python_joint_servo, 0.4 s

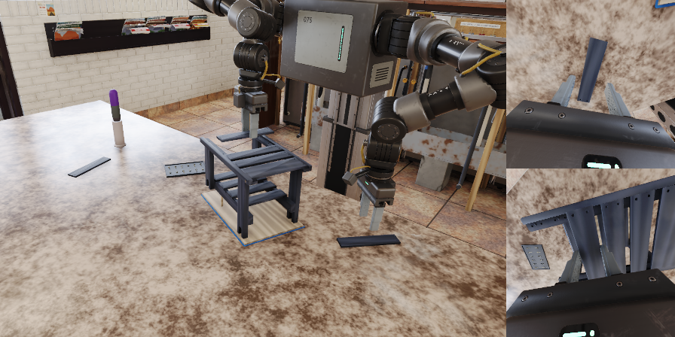R joints 106 -6 -108 95 -69 15 -156, 457 35 240, 0 0 -100, 22 98 0, 37. L joints 89 61 -126 126 -59 -21 -63, 342 386 76, 0 0 -100, -54 -84 0, 56. Torso joints 774. Base. Camera 1135 799 624, -60 -66 -44, -75 66 3
right.servo_j([1.858, -0.100, -1.879, 1.663, -1.207, 0.257, -2.727])
right.gripper.move(0.037)
left.servo_j([1.556, 1.066, -2.193, 2.206, -1.037, -0.367, -1.106])
left.gripper.move(0.056)
torso.move(0.774)
base.move(0.000, 0.000, 0.000)

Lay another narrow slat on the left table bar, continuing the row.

right.servo_j([1.840, -0.119, -1.893, 1.640, -1.198, 0.243, -2.740])
right.gripper.move(0.027)
left.servo_j([1.555, 1.068, -2.193, 2.205, -1.035, -0.366, -1.109])
